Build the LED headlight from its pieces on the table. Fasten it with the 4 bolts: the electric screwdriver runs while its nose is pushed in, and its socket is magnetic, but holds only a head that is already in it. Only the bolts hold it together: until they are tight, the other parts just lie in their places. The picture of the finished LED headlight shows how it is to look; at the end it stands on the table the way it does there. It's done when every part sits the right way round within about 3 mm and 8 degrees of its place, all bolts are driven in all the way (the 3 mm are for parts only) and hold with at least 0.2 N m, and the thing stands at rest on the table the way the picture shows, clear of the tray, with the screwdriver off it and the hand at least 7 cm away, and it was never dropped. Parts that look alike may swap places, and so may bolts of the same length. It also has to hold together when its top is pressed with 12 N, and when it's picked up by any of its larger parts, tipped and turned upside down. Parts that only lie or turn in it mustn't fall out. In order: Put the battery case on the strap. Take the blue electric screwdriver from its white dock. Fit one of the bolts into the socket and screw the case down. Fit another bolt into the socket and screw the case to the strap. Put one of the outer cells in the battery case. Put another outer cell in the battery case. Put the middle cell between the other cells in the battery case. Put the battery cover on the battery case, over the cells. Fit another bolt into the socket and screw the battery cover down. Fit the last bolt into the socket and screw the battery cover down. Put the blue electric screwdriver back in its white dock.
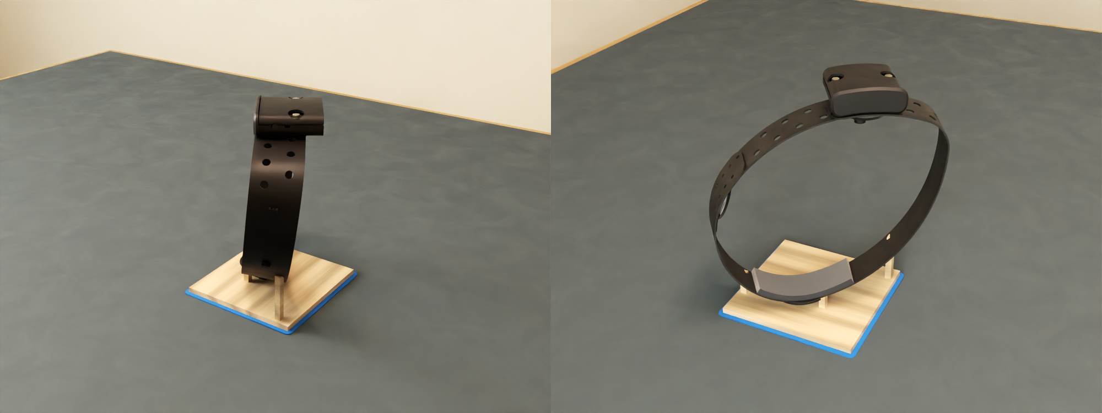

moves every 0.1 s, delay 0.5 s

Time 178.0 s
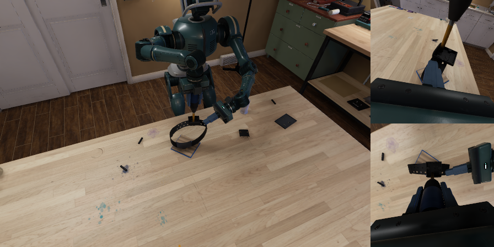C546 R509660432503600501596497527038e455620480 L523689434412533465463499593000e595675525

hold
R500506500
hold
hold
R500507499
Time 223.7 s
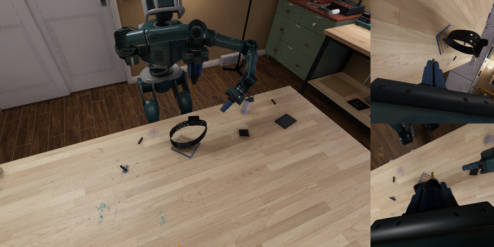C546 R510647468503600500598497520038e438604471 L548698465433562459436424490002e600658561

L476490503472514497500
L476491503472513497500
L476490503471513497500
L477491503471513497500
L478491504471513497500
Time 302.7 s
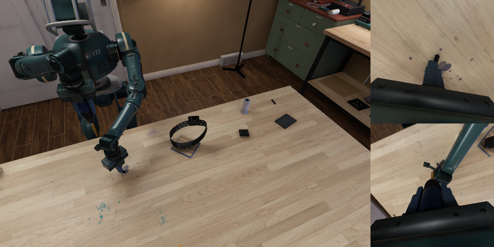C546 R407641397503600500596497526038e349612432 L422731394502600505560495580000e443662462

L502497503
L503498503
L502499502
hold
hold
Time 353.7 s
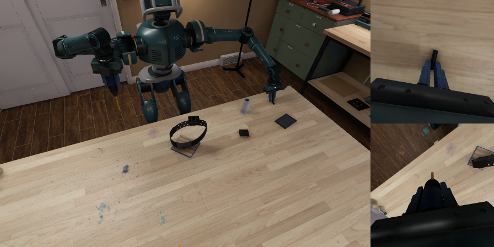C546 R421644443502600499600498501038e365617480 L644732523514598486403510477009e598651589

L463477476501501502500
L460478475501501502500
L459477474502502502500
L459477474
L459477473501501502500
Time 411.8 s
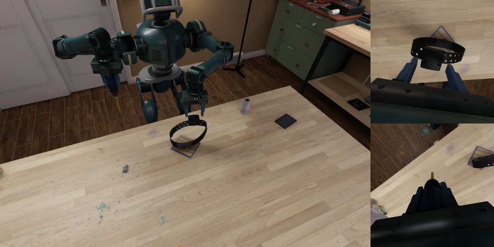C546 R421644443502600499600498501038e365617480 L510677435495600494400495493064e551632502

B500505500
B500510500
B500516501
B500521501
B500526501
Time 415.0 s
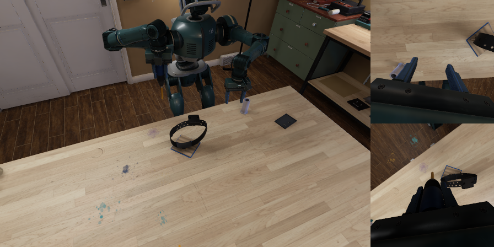C546 R471644462502600499600498502038e415617499 L561677455496600494400495492064e600632523

R500514500e500515500 L500515500e500515500
R500516500e500518500 L500518500e500519500
R500512500 L500513500
hold
hold
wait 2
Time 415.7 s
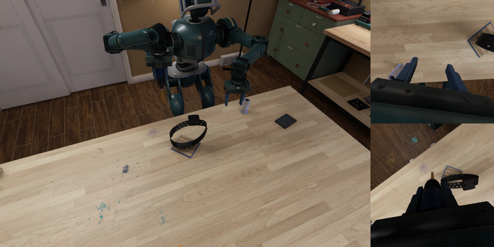C546 R471650462502600499600498502038e415623499 L561682455496600494400495492064e600638523

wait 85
B500505500
B500513499
B501522499
L502500501 B501527499
B501529499
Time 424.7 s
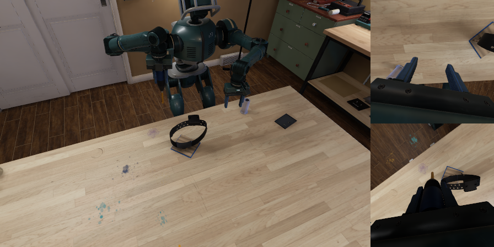C546 R471651462502600499600498502038e415624499 L561684455496600494400495492064e600639523

B500527498
B500521499
B500512499
hold
hold
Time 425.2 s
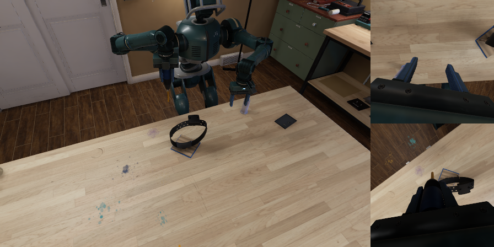C546 R481651466502600499600498502038e425624503 L571684459496600494400495492064e611639526

hold
hold
hold
hold
hold
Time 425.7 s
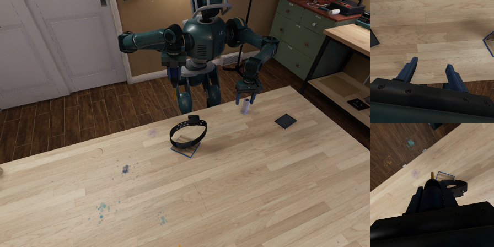C546 R486651468502600499600498502038e430624505 L576684461495600494400495493064e616639528

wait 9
L504502500500504500494
L514507501500513498500
L524512502500522497494
L530514502500528497500
L532515502500530496494
L533516503500531496500
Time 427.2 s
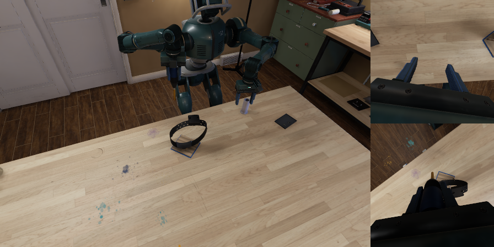C546 R486651468502600499600498502038e430624505 L576684461495600494400495493064e616639528

L533517504500531496494
L533516503500531496500
L532514502500531496494
L531515502500531496500
L531516502501531496494
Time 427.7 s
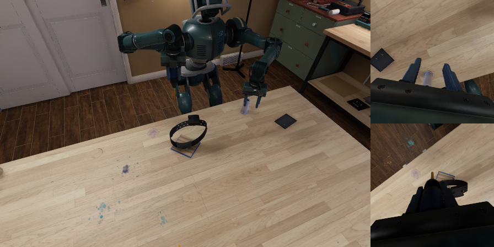C546 R486651468502600499600498502038e430624505 L589690463499600496407501537048e625642532

L532516501501531495500
L533515501501531495494
L534516502501531495500
L534516503501531495494
L532515503502530495500
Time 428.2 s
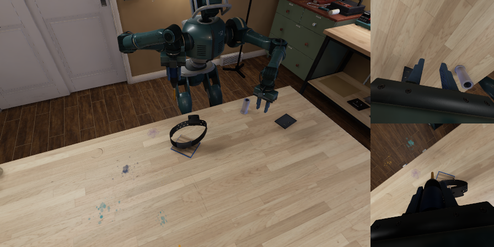C546 R486651468502600499600498502038e430624505 L606699465504600495442506581031e635646538

L531515503502530494494
L531516503502531494500
L531515503502531494500
L532514503502531494500
L532515503502530494500
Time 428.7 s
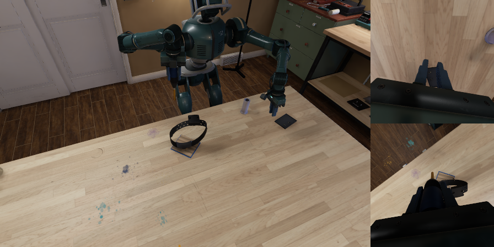C546 R486651468502600499600498502038e430624505 L625707467509599494495507600018e641650544

L532518503502530494500
L527520502502525495500
L517523502501516497500
L507521501500508499500
L502512500
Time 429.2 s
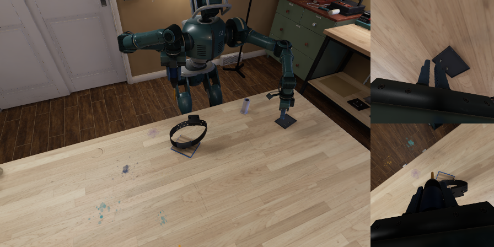C546 R486651468502600499600498502038e430624505 L642715469516598490549501587012e646653549

hold
L500500500
hold
hold
hold
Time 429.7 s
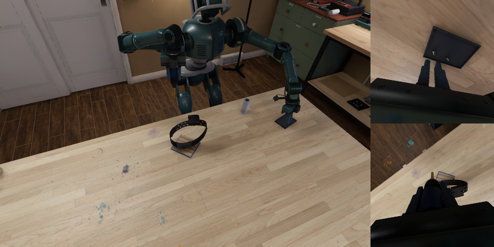C546 R486651468502600499600498502038e430624505 L653726469517598487574496567012e647658550

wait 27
L500501500
L499507500
L498513500
L499513500
L500509501
hold
hold
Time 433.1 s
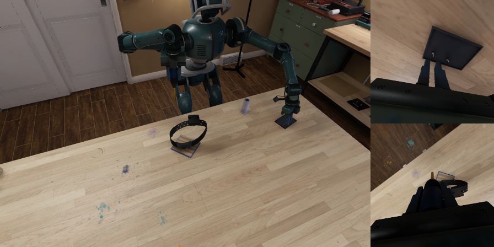C546 R486651468502600499600498502038e430624505 L652727469518598487574496567012e647659550

hold
hold
L500500500
L500501500
L500503500
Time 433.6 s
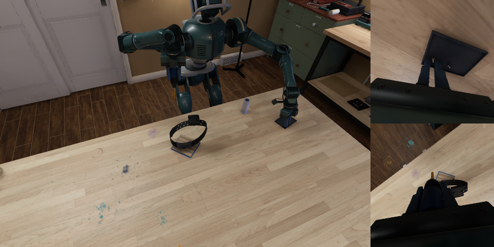C546 R486651468502600499600498502038e430624505 L652731470518598487574496567012e646660550

L500504500
L500504500
hold
L500500500
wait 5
L500500500500500500497
hold
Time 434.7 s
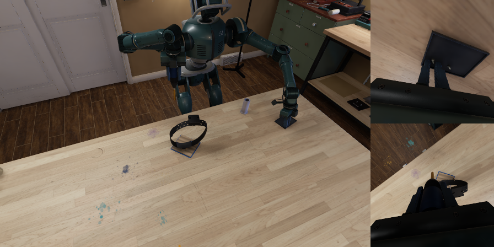C546 R486651468502600499600498502038e430624505 L652732469518598487574496567012e646661550

L500500500500500500497
L500500500500500500497
hold
L500500500500500500497
hold
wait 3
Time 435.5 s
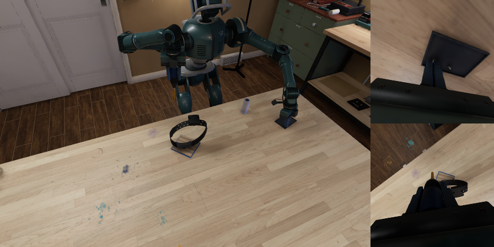C546 R486651468502600499600498502038e430624505 L652732469518598487574496567002e646661550

L500500500500500500505
hold
hold
hold
hold
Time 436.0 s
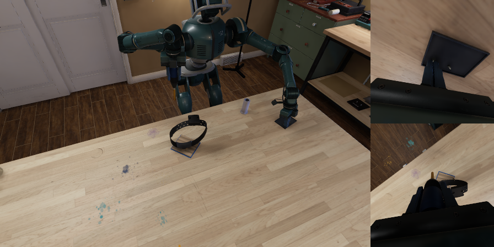C546 R486651468502600499600498502038e430624505 L652732469518598487574496567001e646661550

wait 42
L500499501
L500494501
L500488501
L500479500
L500473500
L500469500
L501471500
L501481500
